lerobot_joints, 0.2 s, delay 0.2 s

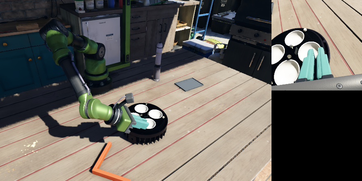R joints 59 55 47 91 4 68 48, 468 -43 99, 22 81 -54, 97 -26 0, 8. Camera 861 -393 590, -66 51 -55, 59 80 4
{"j1.pos": 58.7, "j2.pos": 54.9, "j3.pos": 46.5, "j4.pos": 90.9, "j5.pos": 4.5, "j6.pos": 67.9, "j7.pos": 48.1, "grip.pos": 9}

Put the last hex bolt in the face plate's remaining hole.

{"j1.pos": 58.0, "j2.pos": 57.8, "j3.pos": 42.6, "j4.pos": 89.6, "j5.pos": 11.5, "j6.pos": 73.3, "j7.pos": 37.8, "grip.pos": 0}
